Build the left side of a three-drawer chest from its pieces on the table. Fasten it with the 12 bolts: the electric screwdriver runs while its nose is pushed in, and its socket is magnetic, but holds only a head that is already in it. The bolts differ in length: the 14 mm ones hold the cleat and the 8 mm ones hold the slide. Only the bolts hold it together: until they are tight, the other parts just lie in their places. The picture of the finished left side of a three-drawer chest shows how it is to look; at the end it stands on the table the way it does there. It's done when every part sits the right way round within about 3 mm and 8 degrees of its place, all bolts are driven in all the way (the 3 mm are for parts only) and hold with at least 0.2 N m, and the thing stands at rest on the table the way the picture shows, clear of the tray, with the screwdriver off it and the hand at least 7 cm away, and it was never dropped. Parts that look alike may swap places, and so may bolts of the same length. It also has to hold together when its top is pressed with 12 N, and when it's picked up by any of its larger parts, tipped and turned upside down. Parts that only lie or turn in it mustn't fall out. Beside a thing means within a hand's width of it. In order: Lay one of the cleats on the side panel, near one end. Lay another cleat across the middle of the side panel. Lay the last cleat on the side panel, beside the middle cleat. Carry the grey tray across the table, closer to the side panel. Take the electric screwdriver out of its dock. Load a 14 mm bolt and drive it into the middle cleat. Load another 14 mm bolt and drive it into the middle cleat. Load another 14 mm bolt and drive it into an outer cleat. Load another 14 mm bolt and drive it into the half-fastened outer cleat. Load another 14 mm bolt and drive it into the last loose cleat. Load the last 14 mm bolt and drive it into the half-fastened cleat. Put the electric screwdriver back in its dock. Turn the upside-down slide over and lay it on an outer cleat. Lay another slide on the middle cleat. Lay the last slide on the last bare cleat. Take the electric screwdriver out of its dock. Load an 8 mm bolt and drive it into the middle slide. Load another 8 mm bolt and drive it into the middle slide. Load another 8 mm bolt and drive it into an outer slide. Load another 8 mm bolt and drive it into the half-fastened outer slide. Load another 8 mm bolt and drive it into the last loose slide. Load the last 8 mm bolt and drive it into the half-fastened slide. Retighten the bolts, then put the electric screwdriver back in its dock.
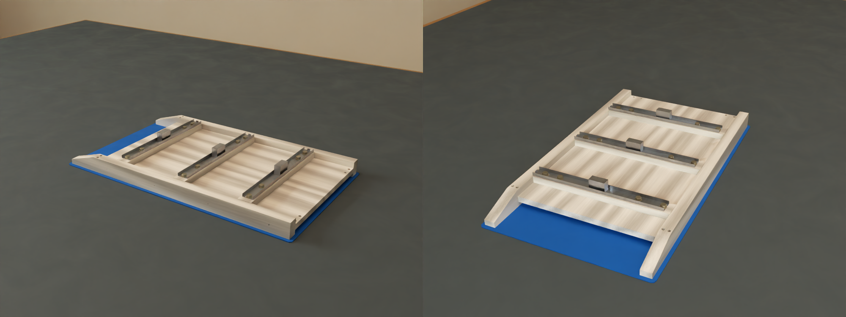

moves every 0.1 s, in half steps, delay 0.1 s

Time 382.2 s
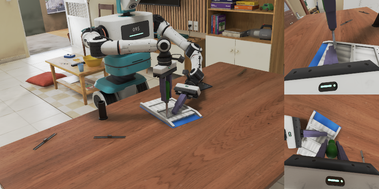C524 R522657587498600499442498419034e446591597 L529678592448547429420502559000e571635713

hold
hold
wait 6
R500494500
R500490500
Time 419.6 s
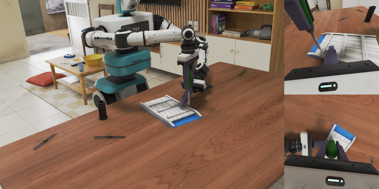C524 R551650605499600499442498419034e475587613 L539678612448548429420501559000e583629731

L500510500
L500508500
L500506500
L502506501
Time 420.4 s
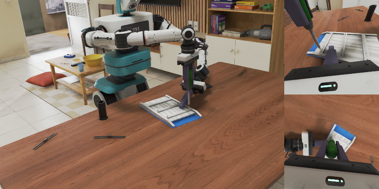C524 R551650605499600499442498419034e475587613 L539680612448547428420501559000e582631731

hold
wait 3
Le481536508
hold
hold
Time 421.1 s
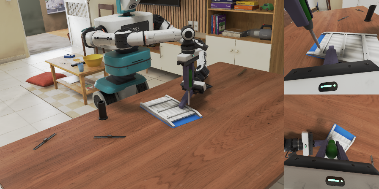C524 R551650605499600499442498419034e475587613 L539680612448546428420501559000e580634732

hold
L499508502
R498502499
R498508499
R498512499 L500508503
R500512500
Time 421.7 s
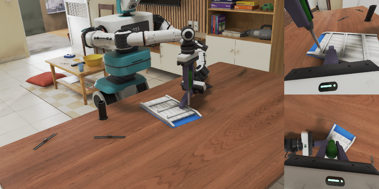C524 R551651605499600499442498419034e474587613 L539680612448547428419501559000e580636733

R500510500
R500508500
R498506499
R500506500
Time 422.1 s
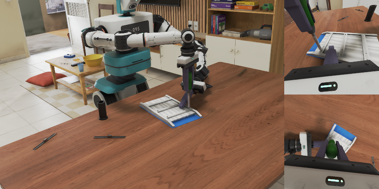C524 R551653605499600499442498419034e474589612 L539680612448547428419501559000e580636733

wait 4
L500510503
hold
hold
hold
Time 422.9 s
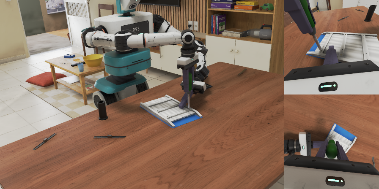C524 R551654605499600499442498419034e474589612 L539680612448547428419501559000e580636733

R500502500
R500506500
R500508500
R501506498
hold
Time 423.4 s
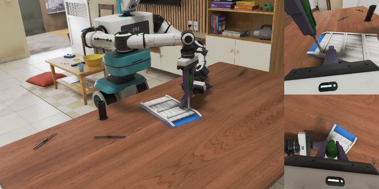C524 R551655605499600498442498419034e474590612 L539680612448546428419501559000e580636733

R500502500
hold
L499510502
hold
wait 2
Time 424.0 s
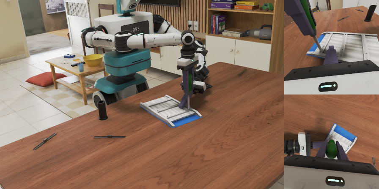C524 R551655604499600499442498419034e474590612 L539680612448547428419501559000e580636733

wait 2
R501504498
R501506498
R500510500
R500510500
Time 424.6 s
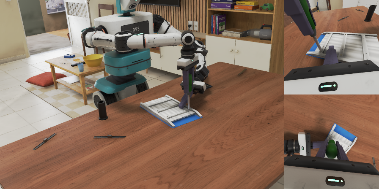C524 R551656604499600499442498419034e474590612 L539680612448547428419501559000e580636733

hold
L500512503
hold
hold
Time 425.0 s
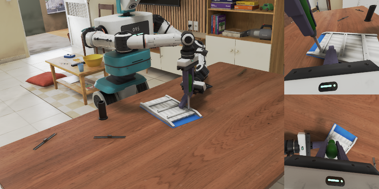C524 R551656604499600499442498419034e474590612 L539680612448546428419502559000e580636733

R501508498
hold
R501508498
hold
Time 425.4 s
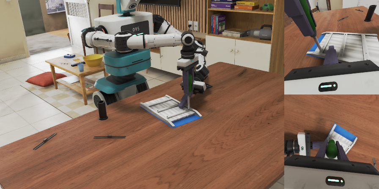C524 R551656604499600499442498419034e474590612 L539680612448546428419502559000e580636733

hold
hold
R500508500
hold
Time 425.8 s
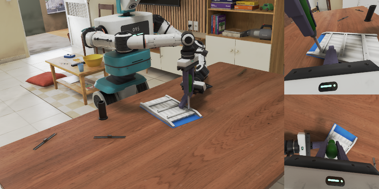C524 R551656604499600499442498419034e474590612 L539680612448546428419502559000e580636733

R501508498
R501508498
hold
hold
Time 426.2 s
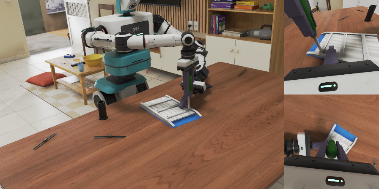C524 R551656604499600499442498419034e474590612 L539680612448546428419502559000e580636733

R500508497
hold
hold
hold
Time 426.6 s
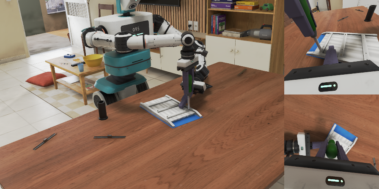C524 R551657604499600499442498419034e474591612 L539680612448546428419502559000e580636733

R500508500
hold
hold
hold
